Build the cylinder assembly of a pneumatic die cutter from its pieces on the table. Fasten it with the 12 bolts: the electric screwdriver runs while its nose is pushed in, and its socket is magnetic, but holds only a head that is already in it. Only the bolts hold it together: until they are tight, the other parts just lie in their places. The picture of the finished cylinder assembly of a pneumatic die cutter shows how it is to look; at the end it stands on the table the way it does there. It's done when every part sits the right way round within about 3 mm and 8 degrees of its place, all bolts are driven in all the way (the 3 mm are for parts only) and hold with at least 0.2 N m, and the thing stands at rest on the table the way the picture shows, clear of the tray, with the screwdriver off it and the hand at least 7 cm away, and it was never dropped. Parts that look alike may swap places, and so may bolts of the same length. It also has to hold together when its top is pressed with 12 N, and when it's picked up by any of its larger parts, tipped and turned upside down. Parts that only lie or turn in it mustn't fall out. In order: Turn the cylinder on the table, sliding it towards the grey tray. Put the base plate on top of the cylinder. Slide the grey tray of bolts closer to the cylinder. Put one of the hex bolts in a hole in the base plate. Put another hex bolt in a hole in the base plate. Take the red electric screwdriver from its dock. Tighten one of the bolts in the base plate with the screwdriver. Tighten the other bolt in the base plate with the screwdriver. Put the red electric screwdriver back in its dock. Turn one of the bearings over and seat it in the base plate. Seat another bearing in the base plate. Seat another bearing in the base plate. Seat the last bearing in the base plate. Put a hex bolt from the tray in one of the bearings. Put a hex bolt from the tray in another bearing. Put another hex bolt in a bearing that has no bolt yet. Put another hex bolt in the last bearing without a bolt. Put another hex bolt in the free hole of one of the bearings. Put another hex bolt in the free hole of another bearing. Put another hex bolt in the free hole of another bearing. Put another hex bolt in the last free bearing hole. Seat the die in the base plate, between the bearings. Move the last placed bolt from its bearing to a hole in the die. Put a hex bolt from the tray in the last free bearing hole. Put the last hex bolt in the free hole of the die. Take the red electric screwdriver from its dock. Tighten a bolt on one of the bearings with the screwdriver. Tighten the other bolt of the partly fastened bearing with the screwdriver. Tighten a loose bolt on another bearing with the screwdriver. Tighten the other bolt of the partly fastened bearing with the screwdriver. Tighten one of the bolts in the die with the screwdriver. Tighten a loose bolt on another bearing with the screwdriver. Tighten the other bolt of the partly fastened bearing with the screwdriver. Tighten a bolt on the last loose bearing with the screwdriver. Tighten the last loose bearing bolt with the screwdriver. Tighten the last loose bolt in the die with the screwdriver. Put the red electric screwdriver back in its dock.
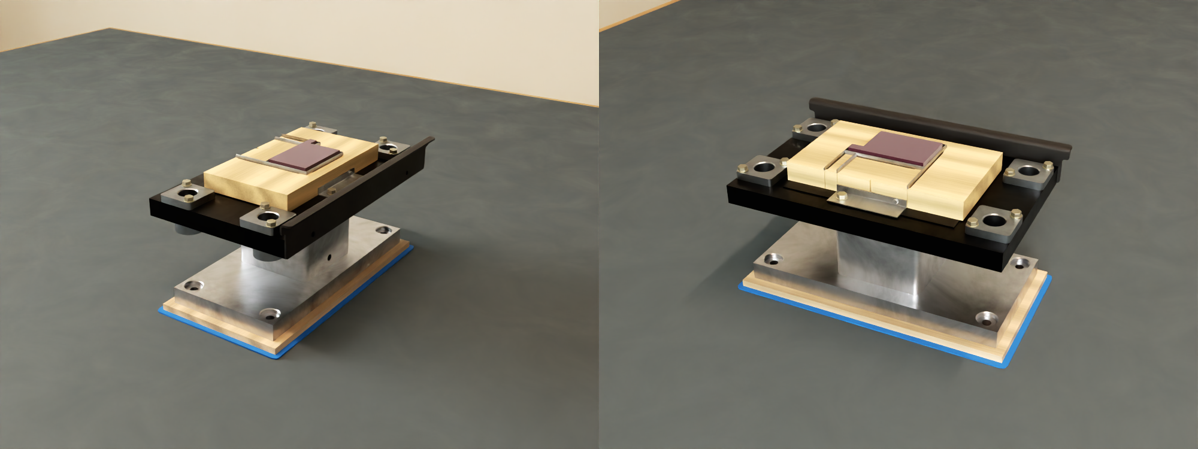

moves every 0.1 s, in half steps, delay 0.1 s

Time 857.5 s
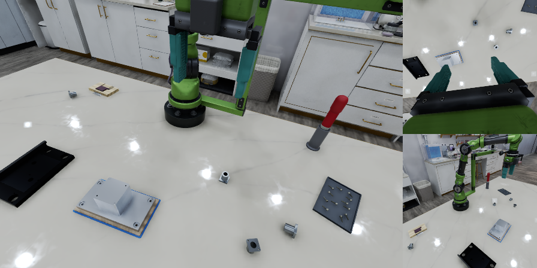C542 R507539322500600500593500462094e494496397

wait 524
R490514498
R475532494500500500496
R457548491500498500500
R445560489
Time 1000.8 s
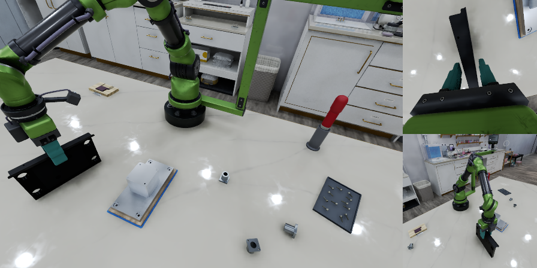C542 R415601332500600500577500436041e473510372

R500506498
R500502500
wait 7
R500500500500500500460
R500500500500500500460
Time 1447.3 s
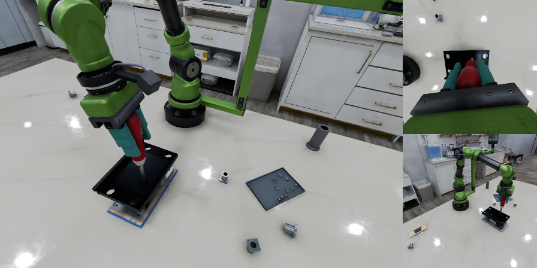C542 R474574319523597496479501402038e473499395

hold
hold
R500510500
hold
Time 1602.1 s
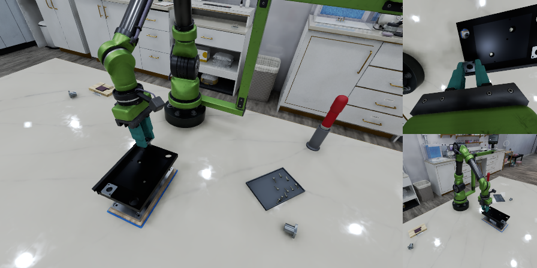C542 R468599348515599495463501407026e487494406

R500500500503500509500
R500500500504500513500
R502500500506500513500
R502502500506500513500
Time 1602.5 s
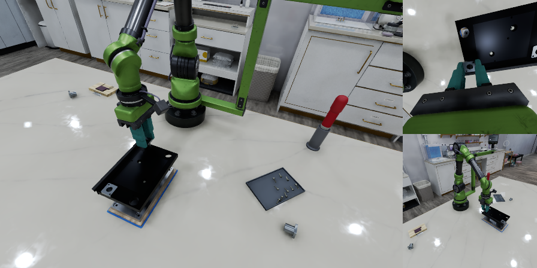C542 R468599348508600498463501407026e487494406

R502504498504500511500
R502506498503500507500
R500506498
R500508500
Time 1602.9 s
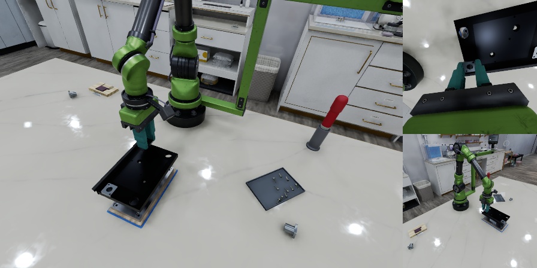C542 R469600348501600501463501407026e488494405

R500510500
R500510500
R500510500
R500510502
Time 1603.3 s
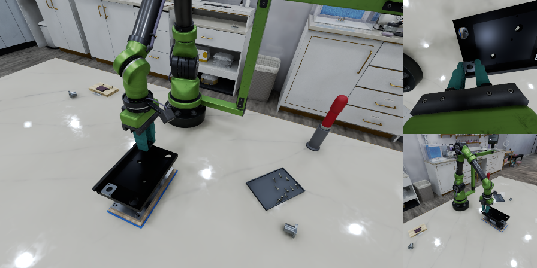C542 R468602348501600501463501407026e488495403

R500508500
R500506500
R500508500
hold
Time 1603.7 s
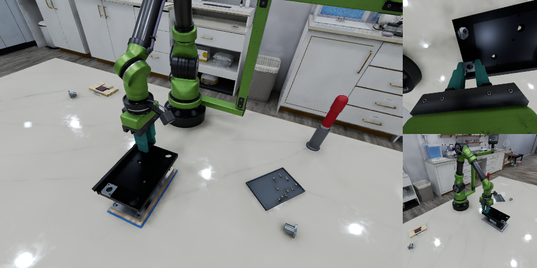C542 R468604348501600500463501407026e488495403

R500500500500500500500
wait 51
R500500500502500500500
R500498498
R500498498502500500500
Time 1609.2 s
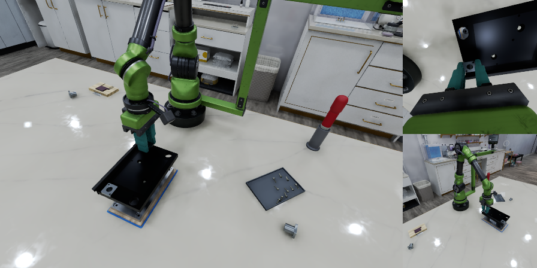C542 R468603348501600501463501407026e488495403

hold
R500502500
R500504500
R500506500
R500508498
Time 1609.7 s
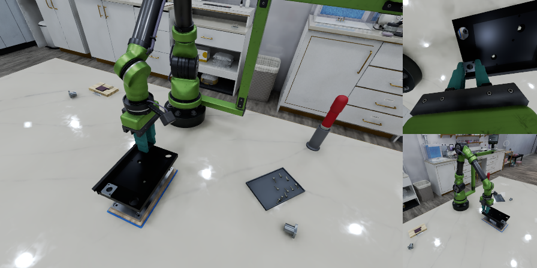C542 R468603348501600502463502407026e488495402

hold
R500500500
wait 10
R498502498
hold
R500502498
R502504498
R502502500
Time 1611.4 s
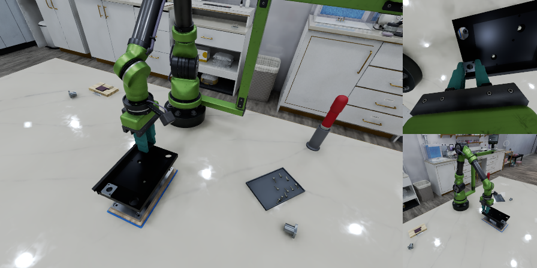C542 R469603348501600502463502407026e488495402

hold
R502502502
R500504502
hold
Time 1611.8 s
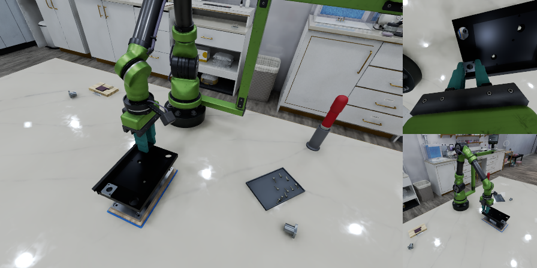C542 R469603348500600501463501407026e488495402

R498502502
R498504500
hold
hold
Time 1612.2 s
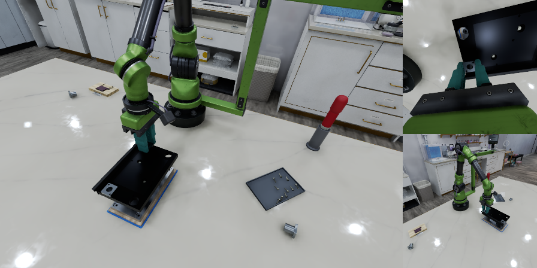C542 R468603348501600501463501407026e488495402

R500502500
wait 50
R500500500
hold
hold
hold
R500504500
R500506500
R500508500
hold
hold
hold
hold
hold
hold
hold
hold
hold
R498506498
hold
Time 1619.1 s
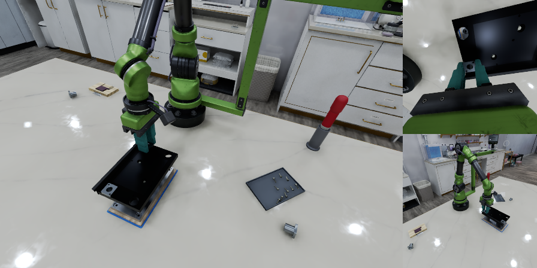C542 R468604348500600501463501407026e488495402

R498504498
R500502498
R502502500
R502502502
R501502504
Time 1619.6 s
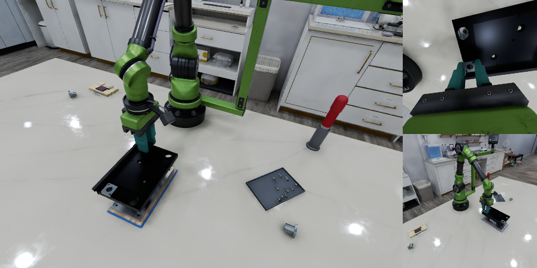C542 R469603348500600501463501407026e488495402

R501504506
R499504504
R497504504502500498500
R496504501
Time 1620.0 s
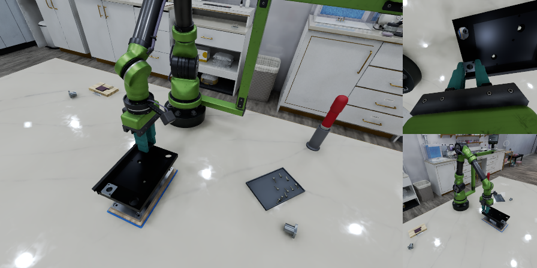C542 R469604348500600500463501407026e488495403

hold
R498504500
R500502500
hold
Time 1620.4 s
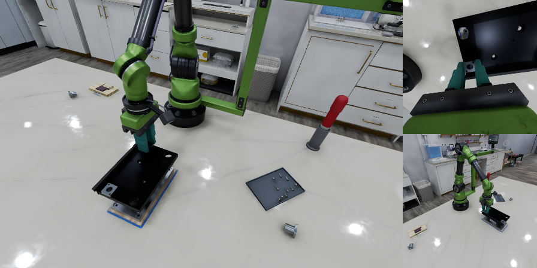C542 R468604348501600501464501407026e487495402

R500504500500500500500
hold
hold
hold
hold
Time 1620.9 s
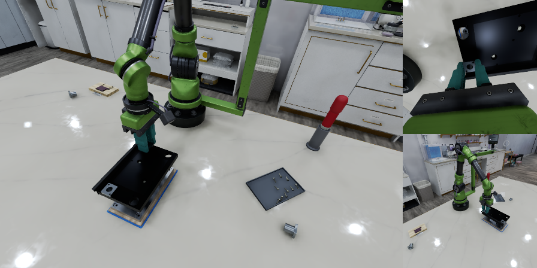C542 R469604348501600501463501407026e488495402

hold
hold
hold
hold
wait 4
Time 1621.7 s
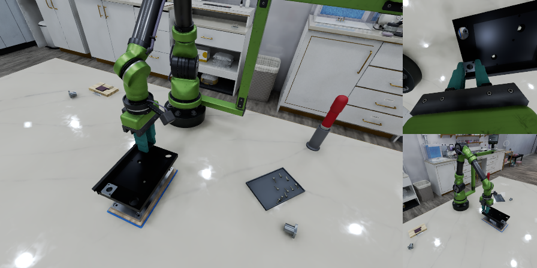C542 R469604348501600501463501407026e488495402

hold
hold
hold
hold
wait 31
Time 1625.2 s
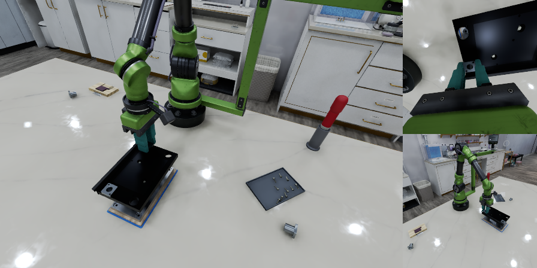C542 R469604348501600501463501407026e488495402

hold
R500502500
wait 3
R500504500
R500506500
R500508500
R500510500
hold
hold
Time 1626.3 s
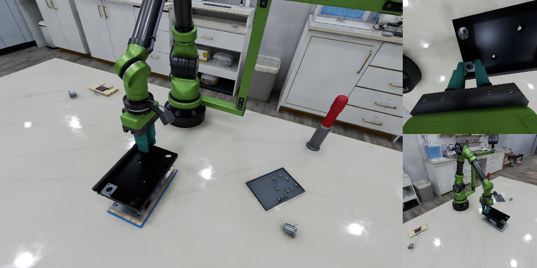C542 R469604348501600500463501407026e488495402

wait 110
R500508500
R500504500
R500502500
hold
hold
hold
hold
hold
hold
hold
hold
R500502500502500500515
R500502500502500500509
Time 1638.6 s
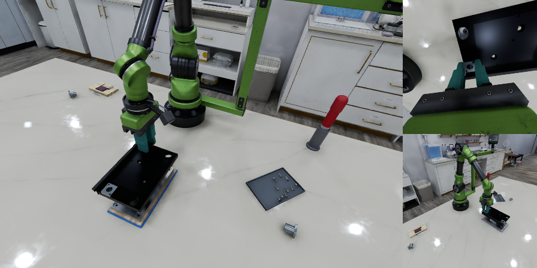C542 R469604348501600501463501407026e488495402

hold
hold
hold
hold
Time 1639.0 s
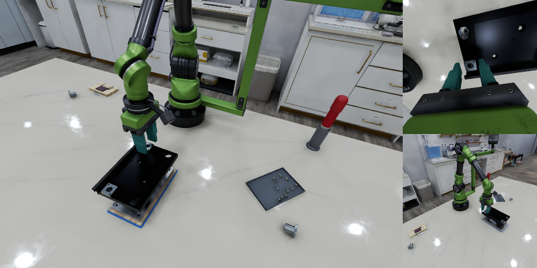C542 R469603348501600501463502407037e488495402

hold
hold
hold
hold
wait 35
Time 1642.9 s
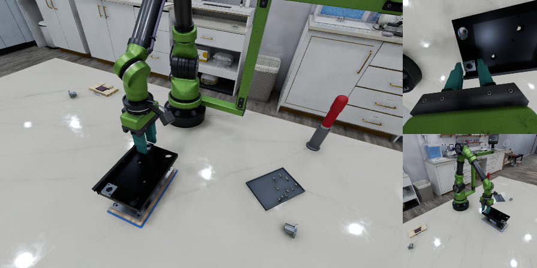C542 R468603347501600501463502407035e488495402

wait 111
R502500502
R499482504
R500458502500498498500
R511454494498486500500
R527466486498474502500
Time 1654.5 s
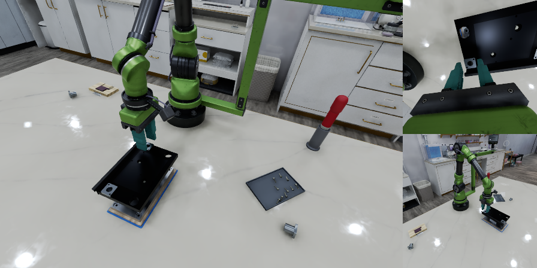C542 R468601348501600502463502407035e488494405

R538480480498466502500
R538490478498462500500
R538494478498462500500
R540496478496462501511
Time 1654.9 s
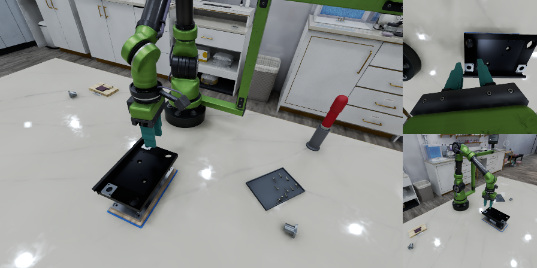C542 R476594344500600500487500401035e489494408

R540498478496462501500
R540498478496462501500
R542498479496462499500
R542500479496464499500
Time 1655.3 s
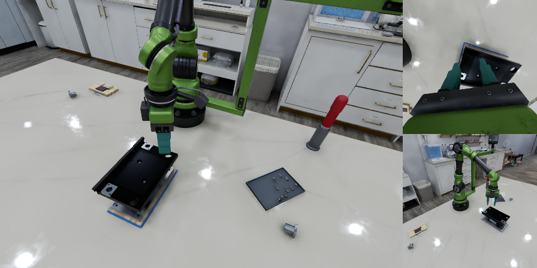C542 R483593340500600498512498401044e490494406

R542502481498464502500
R540502480498462502500
R540504480496462499500
R540506480496462499500
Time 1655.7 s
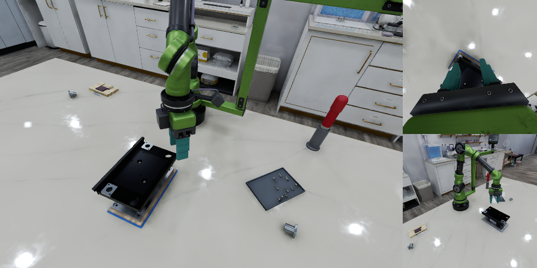C542 R492593335500600495539496408046e491495404

R540504480496462501500
R540502480496464501500
R540504480496464499500
R540506480496462499500
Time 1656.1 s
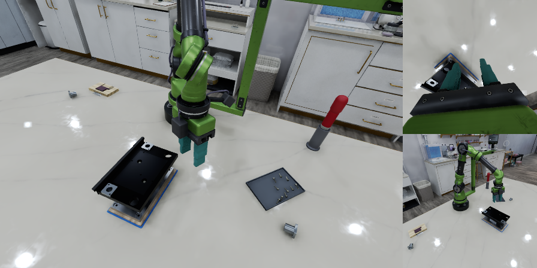C542 R502594331502600493567493426046e492495400

R540508478496462501500
R540508478494462501500
R540508480494462499500
R540506480496464499500
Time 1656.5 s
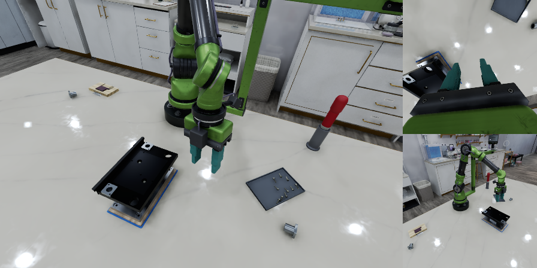C542 R511596326504599490585492448046e494496395

R540506480496464501500
R540506480494462501500
R540508478494462499500
R540508478494462499500
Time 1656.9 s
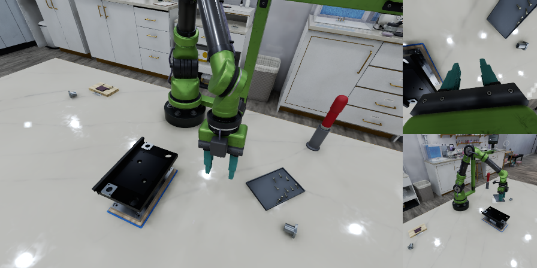C542 R520597322507599488596491474046e495498391

R542510481494464501500
R542512483494464501500
R542512483494462499500
R542512483494462499500
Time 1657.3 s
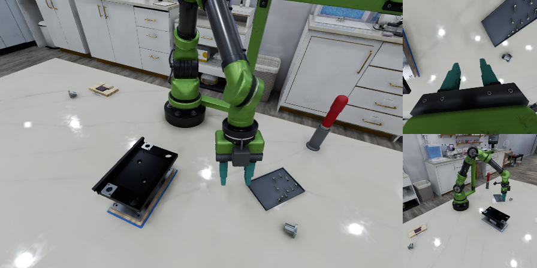C542 R529600317510599486599490503046e496500385

R542510481494464501500
R542512479494464501500
R540516478492462499500
R541518477492462499500
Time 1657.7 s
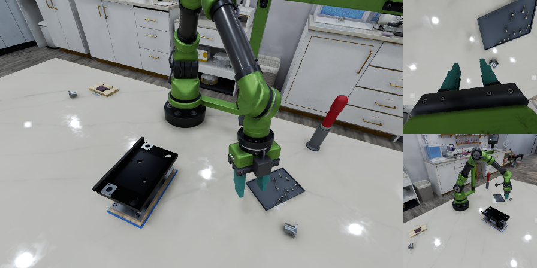C542 R538602313514598485595491531046e498504379

R539518476492464499500
R542520481492464499500
R542520481492464499500
R544522479492462499500
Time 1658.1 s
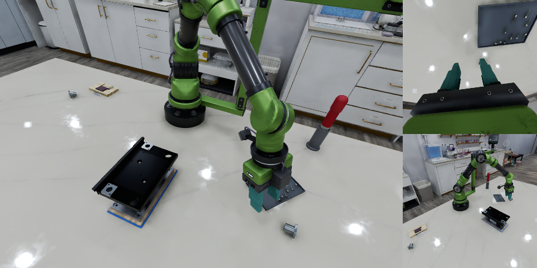C542 R546606309518597484584493554046e499508371

R542524479490464498500
R544524479490464498500
R542522481492466499500
R537518486494472499500
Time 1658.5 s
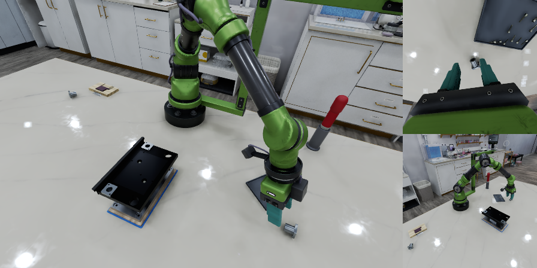C542 R556612304524596484563497578046e501515364

R524512490494480499500
R515508494496486499500
R507504495
R504504499498498500500
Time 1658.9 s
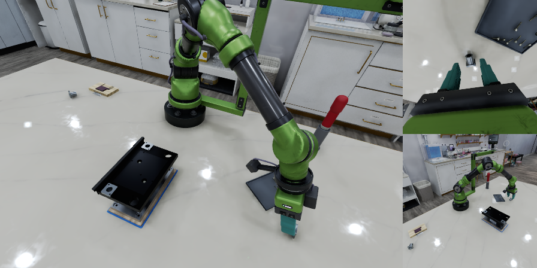C542 R562615301527595485549500587046e502520360

R502502500500498500500
hold
R500500498500500500500
hold
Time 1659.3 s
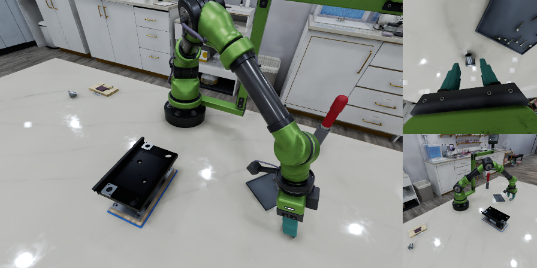C542 R563615301527595485547500588046e502520359

hold
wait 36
R502508498500500500489
R509526497
R511538496
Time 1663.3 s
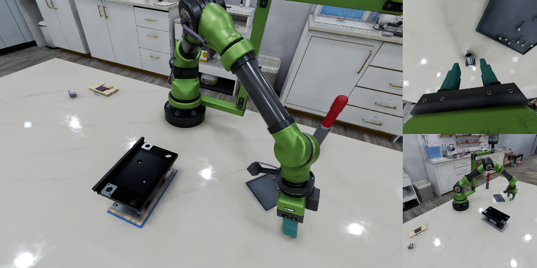C542 R563616301527595485547500588046e503521359

R509534493
R507524495
R505514497
R502506498
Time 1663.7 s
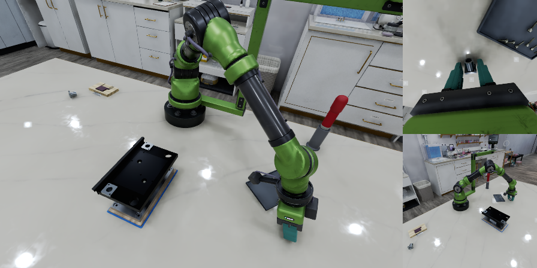C542 R565623300527595485547500588035e505525356

hold
R500502500
R500502498500500500465
hold
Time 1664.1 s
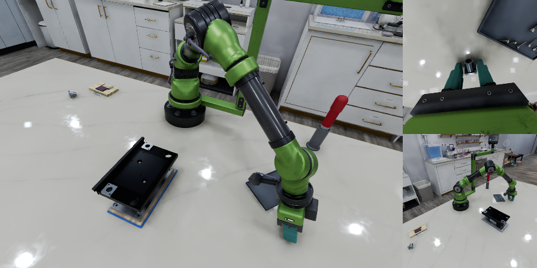C542 R565624300527595485547500588035e506525355

hold
hold
hold
hold
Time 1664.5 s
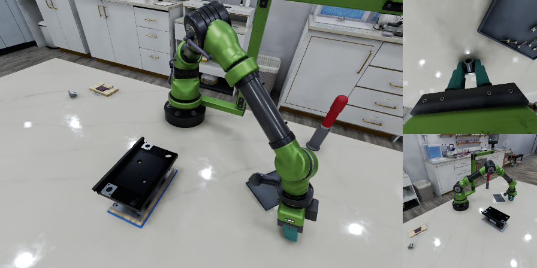C542 R565624299528595485547500588026e506526355

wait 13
R498496502
R489478502
R477458504
R450444510500496500500e449462524
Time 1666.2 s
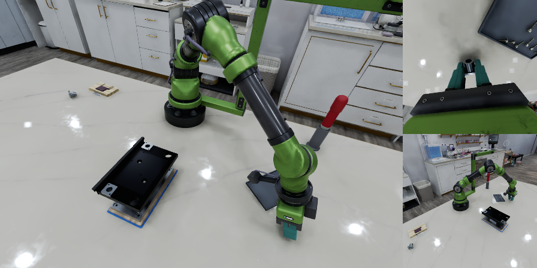C542 R564621300527595485547500588025e505524356

R422446515500492500500
R406464516500492500500
R402488518502492500500
R400512517502492500500
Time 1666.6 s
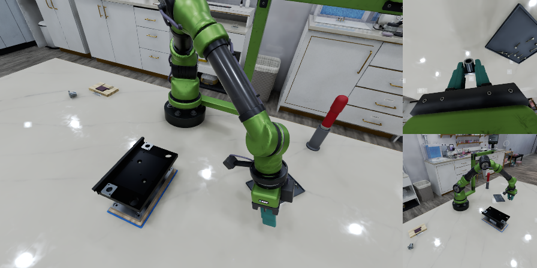C542 R547611303528595486543500590025e492516362

R406530516500492500500
R426544516500494500500
R447548511500496500500
R475540506
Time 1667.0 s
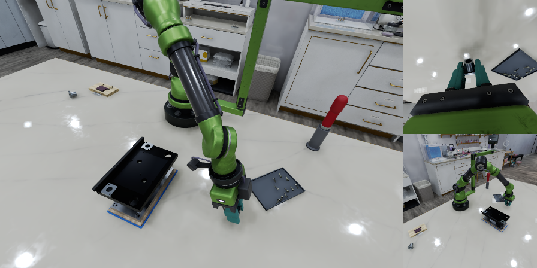C542 R529618306529595488539500592025e479515364

R494528501
R502516500
R502508498
hold
